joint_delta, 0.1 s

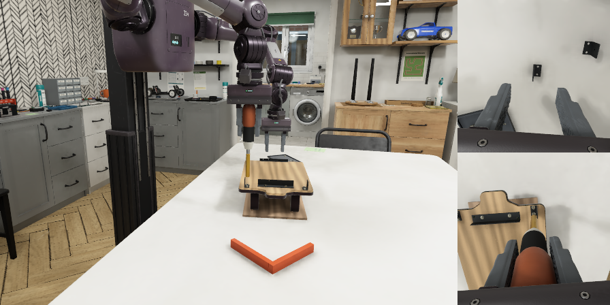R joints 109 45 -124 101 -68 9 35, 486 -244 235, 0 0 -100, -95 -31 0, 34. L joints 84 37 -118 96 -59 -8 -100, 442 181 91, 0 0 -100, -92 -39 0, 50. Torso joints 822. Base. Camera 778 -1045 395, -39 89 -25, 92 40 1

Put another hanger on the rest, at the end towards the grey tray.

R506490508491489512501466 L500500500499500500500500 B500500500
